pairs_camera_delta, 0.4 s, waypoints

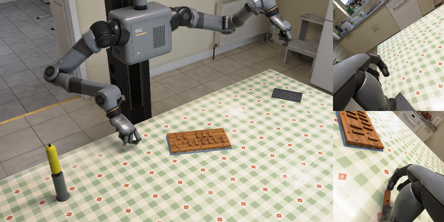R -162 136 1491, 2 84 55, 74 36 -57, 18, tips 17 23 108, 26 70 108, 6 45 64, -14 43 56. L 529 -316 1630, 2 84 54, -77 -33 54, 29, tips 17 -15 108, 27 -78 109, 6 -44 75, -13 -40 67. Base. Camera 950, -2 -84 -55

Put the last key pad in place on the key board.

R: position x=+32 y=-42 z=-30 rotation rx=-0.4 ry=-10.6 rz=-7.0 grip=-15 thumb thumb_x=+2 thumb_y=+10 thumb_z=-3 index index_x=-1 index_y=-9 index_z=-4 middle middle_x=+0 middle_y=+0 middle_z=+0 ring ring_x=+0 ring_y=+0 ring_z=+0 | L: grip=+1 thumb thumb_x=+0 thumb_y=+0 thumb_z=+0 index index_x=+0 index_y=+0 index_z=+0 middle middle_x=+0 middle_y=-1 middle_z=-1 ring ring_x=+0 ring_y=+0 ring_z=+0 | base forward=+0 left=+0 turn_left=+0.0
